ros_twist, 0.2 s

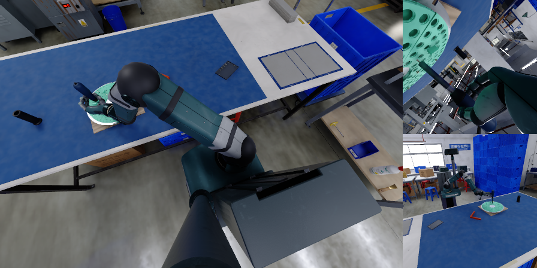R 557 534 158, 98 22 2, -22 98 0, 24, tips 15 28 123, 21 67 125, 4 68 125. Base. Camera -7 155 707, 34 -12 -93, -33 -95 0

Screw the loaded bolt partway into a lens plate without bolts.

twist: {linear: {x: 0.006, y: 0.000, z: 0.005}, angular: {x: 0.00, y: 0.00, z: 0.00}}
gripper: {position: 0.009}
thumb: {thumb_x: 0.001, thumb_y: 0.005, thumb_z: 0.000}
index: {index_x: 0.000, index_y: 0.000, index_z: 0.000}
middle: {middle_x: 0.000, middle_y: 0.000, middle_z: 0.000}
cmd_vel: {linear: {x: 0.000, y: 0.000}, angular: {z: 0.00}}
